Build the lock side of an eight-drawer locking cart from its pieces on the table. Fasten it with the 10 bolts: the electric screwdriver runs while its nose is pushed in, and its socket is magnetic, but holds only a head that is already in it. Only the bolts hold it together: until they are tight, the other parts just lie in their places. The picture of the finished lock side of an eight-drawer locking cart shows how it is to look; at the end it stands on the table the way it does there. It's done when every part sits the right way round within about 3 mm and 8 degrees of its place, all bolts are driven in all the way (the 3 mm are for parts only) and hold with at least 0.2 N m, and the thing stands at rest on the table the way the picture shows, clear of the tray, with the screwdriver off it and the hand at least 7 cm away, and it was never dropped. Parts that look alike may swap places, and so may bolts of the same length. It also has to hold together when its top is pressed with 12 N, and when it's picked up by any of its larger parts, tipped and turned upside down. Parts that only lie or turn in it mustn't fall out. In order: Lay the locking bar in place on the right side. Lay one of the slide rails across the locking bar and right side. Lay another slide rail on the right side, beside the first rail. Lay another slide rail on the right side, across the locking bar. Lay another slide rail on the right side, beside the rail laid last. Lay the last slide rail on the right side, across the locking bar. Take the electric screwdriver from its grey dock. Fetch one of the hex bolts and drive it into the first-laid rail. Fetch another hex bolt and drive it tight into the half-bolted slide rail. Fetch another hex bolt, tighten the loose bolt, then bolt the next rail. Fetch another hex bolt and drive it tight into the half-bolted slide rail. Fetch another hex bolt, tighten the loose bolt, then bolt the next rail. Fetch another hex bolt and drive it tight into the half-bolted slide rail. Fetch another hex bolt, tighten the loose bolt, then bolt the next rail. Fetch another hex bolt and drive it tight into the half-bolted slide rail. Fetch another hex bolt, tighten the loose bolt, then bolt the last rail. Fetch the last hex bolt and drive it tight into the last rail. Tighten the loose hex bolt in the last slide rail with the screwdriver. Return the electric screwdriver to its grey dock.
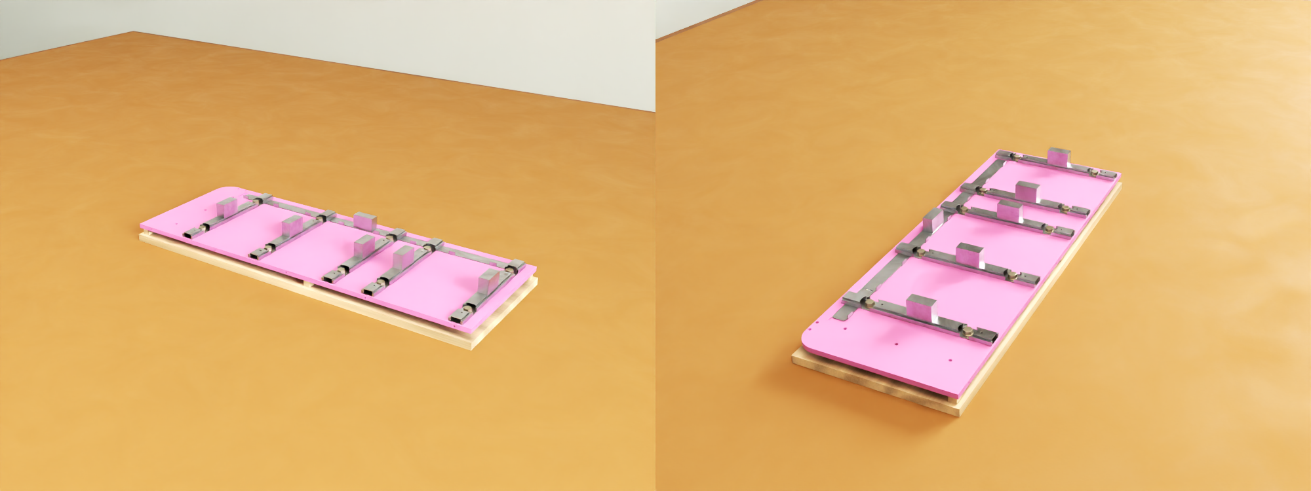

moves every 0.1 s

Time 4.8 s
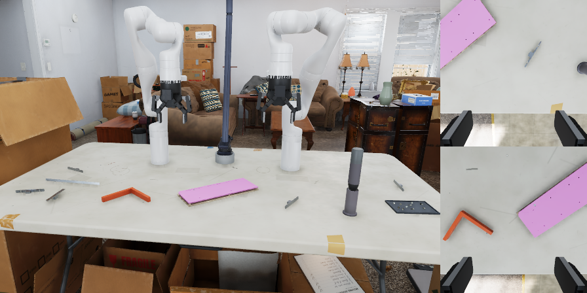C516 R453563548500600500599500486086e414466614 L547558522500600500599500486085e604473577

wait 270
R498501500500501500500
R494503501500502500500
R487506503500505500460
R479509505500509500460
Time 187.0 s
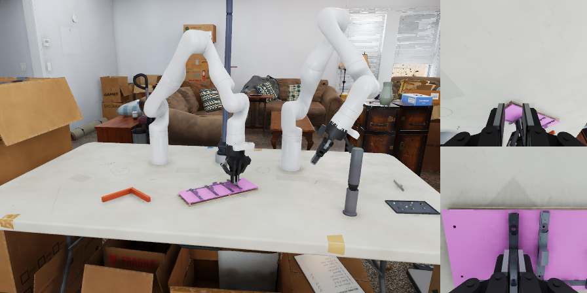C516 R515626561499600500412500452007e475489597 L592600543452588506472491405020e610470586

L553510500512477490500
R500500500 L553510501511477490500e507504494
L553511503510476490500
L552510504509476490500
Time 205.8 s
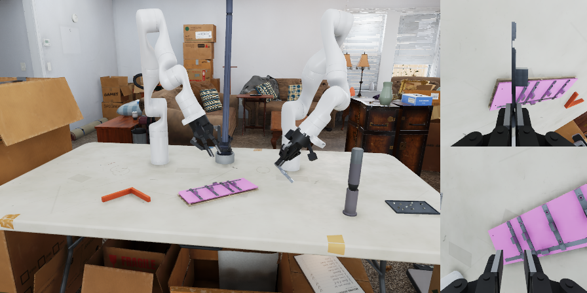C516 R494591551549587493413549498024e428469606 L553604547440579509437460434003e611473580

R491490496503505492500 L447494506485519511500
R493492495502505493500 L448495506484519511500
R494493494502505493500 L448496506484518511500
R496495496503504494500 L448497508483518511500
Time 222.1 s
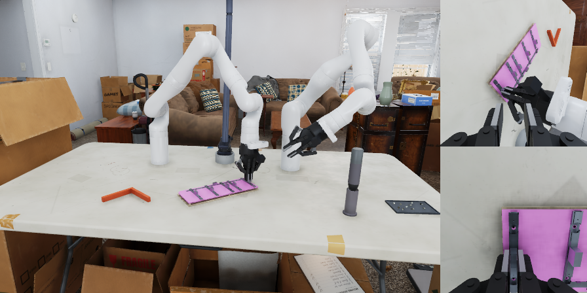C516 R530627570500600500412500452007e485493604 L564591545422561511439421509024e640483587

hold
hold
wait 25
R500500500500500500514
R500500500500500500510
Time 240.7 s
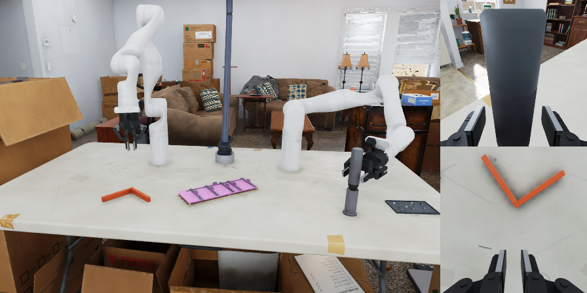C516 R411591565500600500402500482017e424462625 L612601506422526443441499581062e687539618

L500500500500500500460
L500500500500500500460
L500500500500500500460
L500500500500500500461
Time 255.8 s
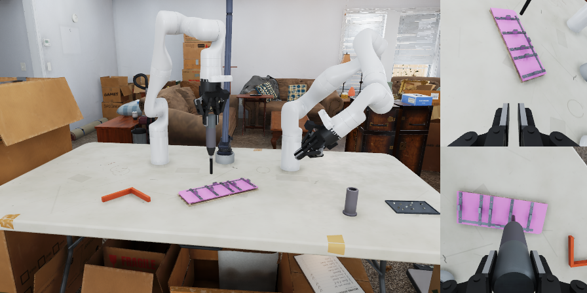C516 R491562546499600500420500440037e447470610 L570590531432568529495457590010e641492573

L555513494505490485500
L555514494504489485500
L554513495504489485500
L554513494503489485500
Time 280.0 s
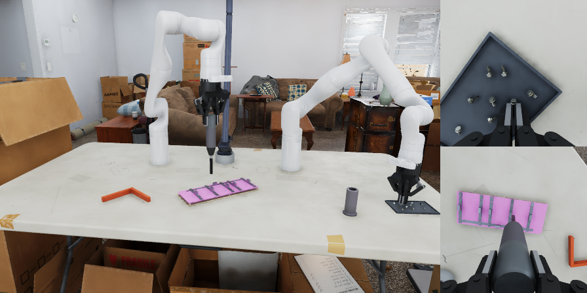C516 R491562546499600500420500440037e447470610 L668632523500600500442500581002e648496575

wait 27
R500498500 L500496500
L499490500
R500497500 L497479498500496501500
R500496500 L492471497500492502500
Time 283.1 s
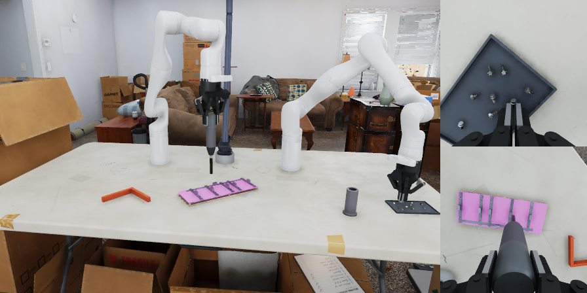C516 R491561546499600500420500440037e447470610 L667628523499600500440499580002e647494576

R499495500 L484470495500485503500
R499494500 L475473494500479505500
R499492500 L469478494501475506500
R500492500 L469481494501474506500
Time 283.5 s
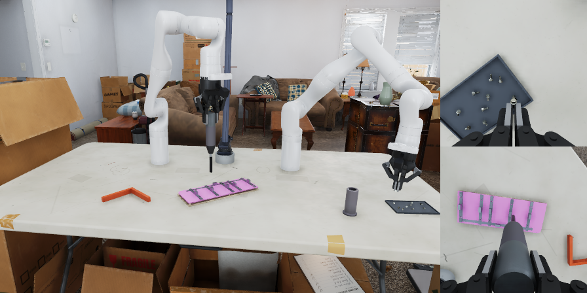C516 R490559546499600500420500440037e447470610 L658617521493600499421495560002e640487578

R501492500 L467485493502473507500
R501492501 L469486494503473507500
R501491501 L469486493503473507500
R500490500500501500500 L470486492503474507500
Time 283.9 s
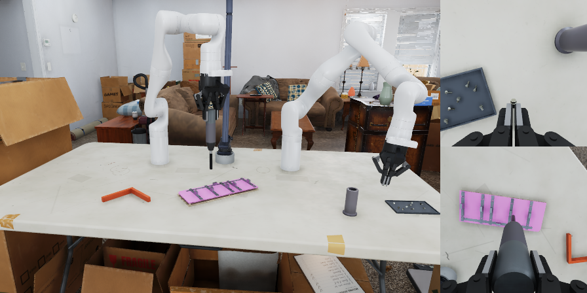C516 R491557546499600500420500440037e447470610 L645611518484599498404485525002e633484577

R500492500500503500500 L470486492504474507500
R499494501500504500500 L469486493505474507500
R499495501500505500500e503499504 L469486493506474507500
R499495501500506499500 L469485494506474507500
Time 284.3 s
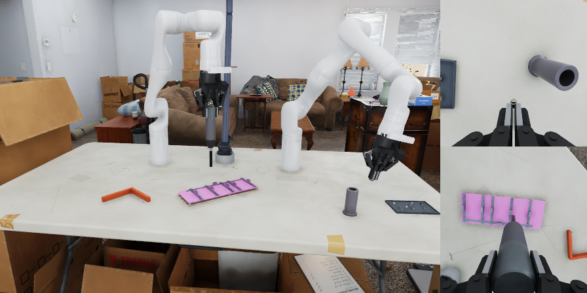C516 R490554546499600500417500444037e447470611 L632605515476597497404476486002e627481576

R499497502500506500500 L469486494506474508500
R499498502500506500500 L469486494507474508500
R499499502500506500500 L469487495508474508500
R498499501500507500500 L468488496508475507500
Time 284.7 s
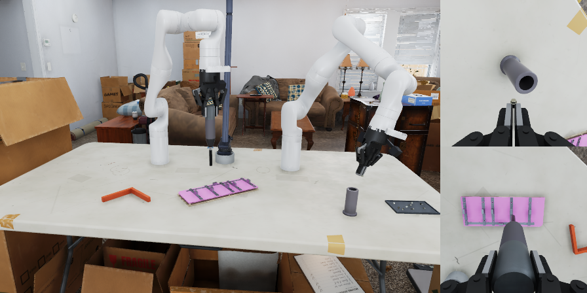C516 R490554547500600500412500452037e448469612 L619599513467594496420469449002e621478576

R499499501500507500500 L469489498509475507500
R499498501500506500500 L469490498510476508500
R499498501500506500500 L470492499510476508500
R499499502500507500500 L470493499510476508500
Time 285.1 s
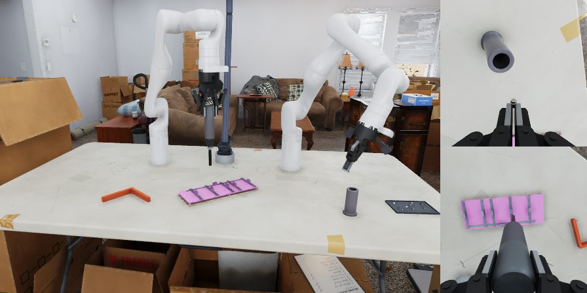C516 R490554547500600500408500461037e448469613 L606595513459591495447472420002e615476576

R499499502500507500500 L470494500511476508500
R498499501500507500500 L470495501512476508500
R498499501500506500500 L470495502512476508500
R498499502500506500500 L470495502512477508500
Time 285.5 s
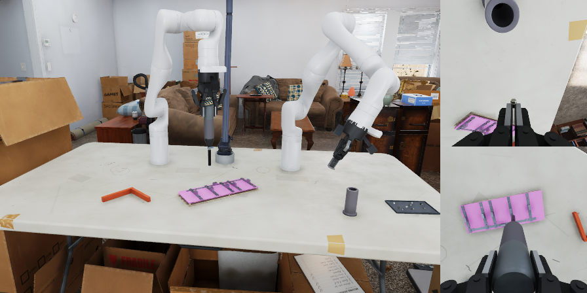C516 R489554548500600500405500469037e447469614 L595593513452587494477481405002e611475576

R499499502500507500500 L469497503513477508500
R499498502500507500500 L469498504514477508500
R499499501501507500500 L470499504514478508500
R498499501500506500500 L471500505515478508500e496499499
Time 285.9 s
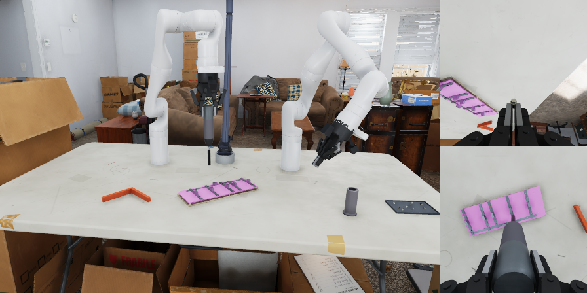C516 R489554548500600501402500480037e447469614 L581592515443582493515502401002e606474576

R498499501500506501500 L471500505515478508500
R498498502500507500500 L471500506515479509500
R499498501500507500500 L470501507516480509500
R498498501500507500500 L470503507517480509500
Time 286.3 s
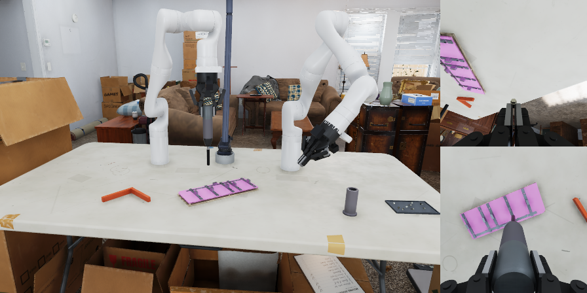C516 R488554549500600501401500490037e447468615 L568592518436577493543527414002e604474575

R499499502500506500500 L470504508517480508500
R499498501500507500500 L471505509517480508500
R499498501500507500500 L471505510518481509500
R499499501500506500500 L472506510519481509500
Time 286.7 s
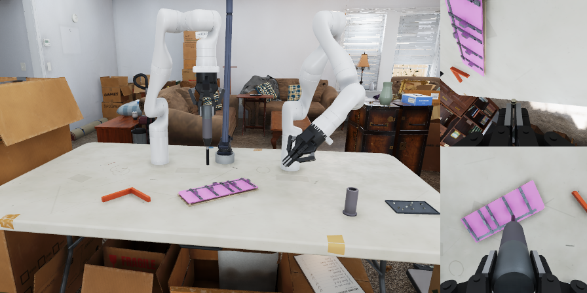C516 R488554549500600501400500500037e447468616 L556594522430571492560553440002e601474573

R499499502500506500500 L472508510519482509500
R499499502500507500500 L471509510519482509500
R499499502500507500500 L472509511519482509500
R498500501500507501500 L472507512519483508500
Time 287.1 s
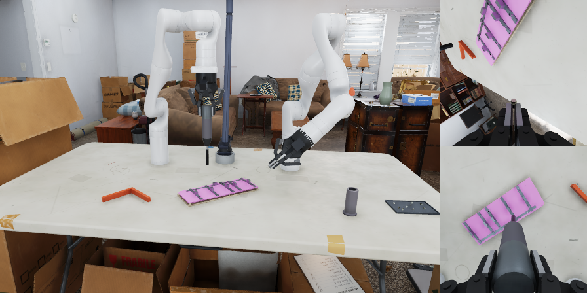C516 R487554550500600501400500508037e447468617 L545597525424565492564571470002e599477568

R498499501500507500500 L472508512520484508500
R498499501500506500500 L471509512521484509500
R498498501500506500500 L472509511521484509500
R499498501500507500500 L473508511521485509500
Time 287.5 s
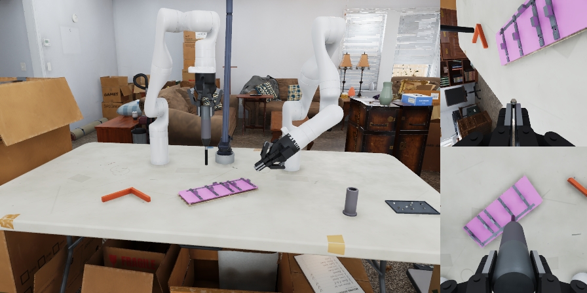C516 R487554550500600501402500517037e447467618 L533600530419558491557582508002e597481562

R499499501500507500500 L471508512522485509500
R499499501500506500500 L471508512522485509500
R499499501500506500500 L471508513522487509500
R499499502500505500500 L473508512522487510500
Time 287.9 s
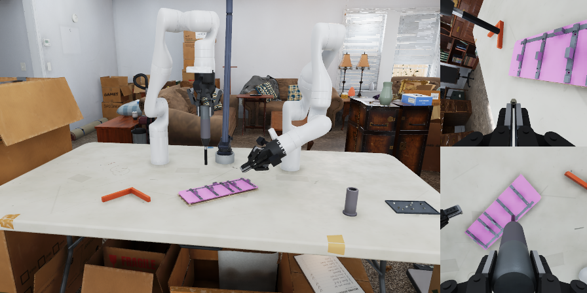C516 R486554550500600501404500528037e447467618 L519604536413549491539578549002e595487554

R499500502500505500500 L472508513523487510500
R499500501500505500500 L471508514523488509500
R499500501500504500500 L472508512523489509500
R498501501501504501500 L472509511523489510500
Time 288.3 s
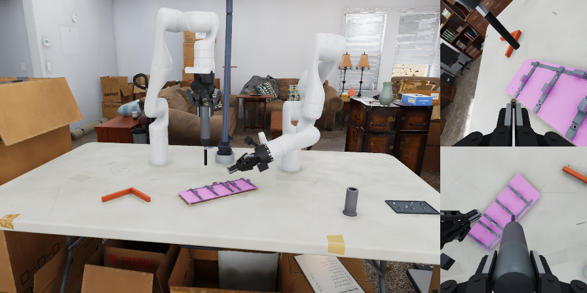C516 R486555551500600501406500534037e447467619 L508607541409541491519559578002e592497544

R499501501 L472508511524489510500
R499502500500503500500 L471508513524490509500
R500502500 L471508512524491509500
R499501500500502500500 L473508511524491509500
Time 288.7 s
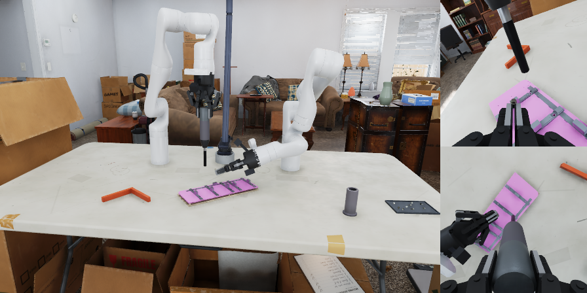C516 R485556551500600501408499538037e447467619 L497610545406533490502534594002e588511534

R500502500 L476507509521492509500
R500502500 L480505508518494507500
R500502500 L486504505513496505500
R500501500 L491502504508498504500
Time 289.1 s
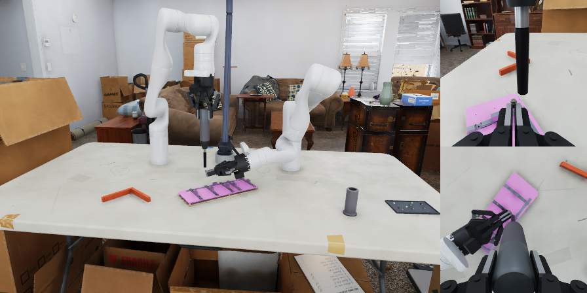C516 R485557551500600501408499539037e448467618 L487614549404526490490502599002e585523527

hold
R500500500 L499500501
L500499500500500500500
hold
L500500500
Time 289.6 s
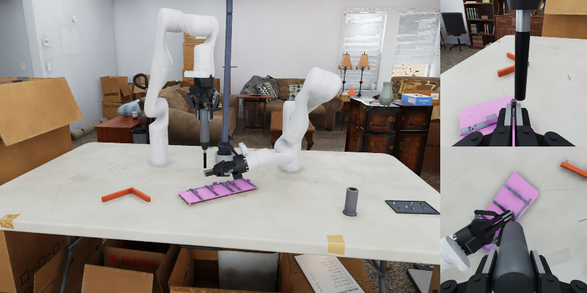C516 R485558551500600501408499539037e448467618 L486614549404524490489499599002e584526527

hold
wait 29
R499500498
R498501496
R498503495
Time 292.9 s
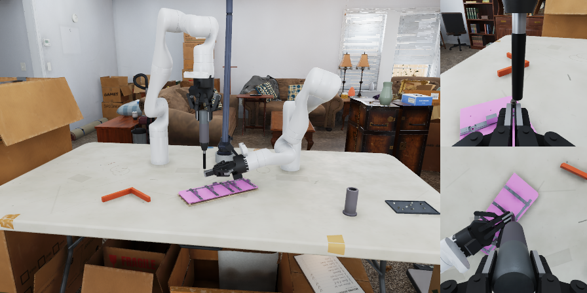C516 R485559550500600501408499539037e448467618 L486614549404524490489499599002e584526527

R499503496
R500503499 L500499500
R500502500
R501501501500497500500
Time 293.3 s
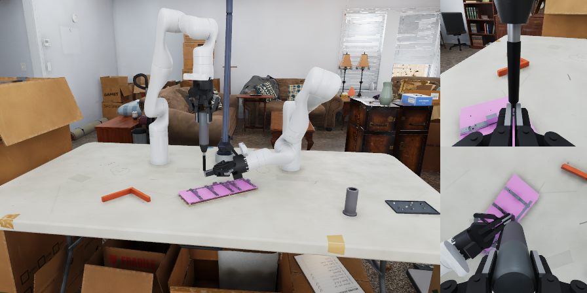C516 R485560549500600501408499539037e448468617 L486614549404525490489499599002e584525527

R501500501500492500500
R500500501500489500500
R500500500500488499500 L500499500
R500500499500488499500
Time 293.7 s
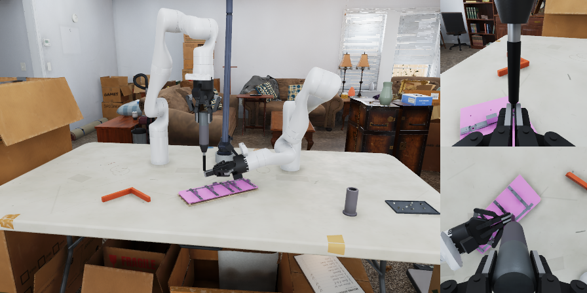C516 R485560550500600501403499524037e447468617 L486614549404525490489499599002e584526527

R501500500500489500500
R500500500500492500500
hold
hold
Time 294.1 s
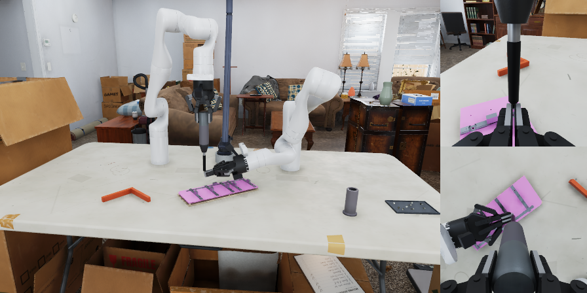C516 R485560550500600501401499515037e447468617 L486614549404525490489499599002e584526527

hold
hold
hold
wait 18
R501500500500493500500
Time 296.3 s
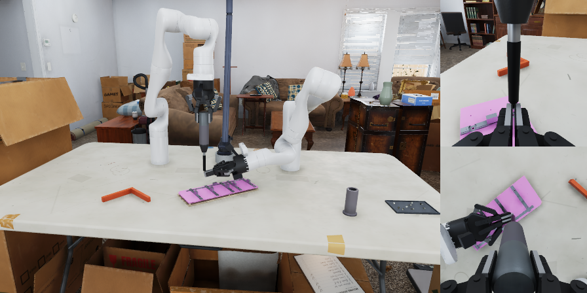C516 R485560550499600501401499514037e447468617 L486614549404525490489499599002e584525527

R501500500500484500500
R501500500500478500500
R500500500500476499500
R500500500500476499500
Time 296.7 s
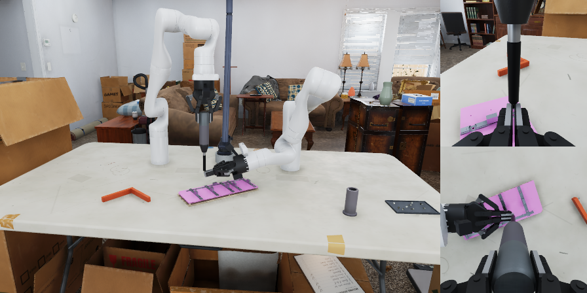C516 R485560550499600501402499482037e446468616 L486614549404525490489499599002e584525527

R500499500500477500500
R500500500500483500500
hold
hold
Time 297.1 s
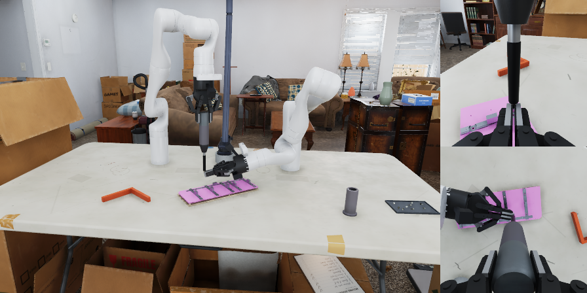C516 R484560550499600501407499464037e444468615 L486614549404525490489499599002e584525527

R501500500500500500500
hold
hold
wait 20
R500500500500496500500
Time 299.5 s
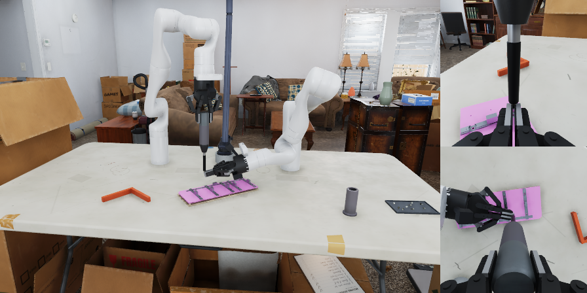C516 R485560550499600501407499464037e445468615 L486614549404525490489499599002e584525527

R501500500500487500500
R501500501500480499500
R501500501500477499500
R500500501500476499500
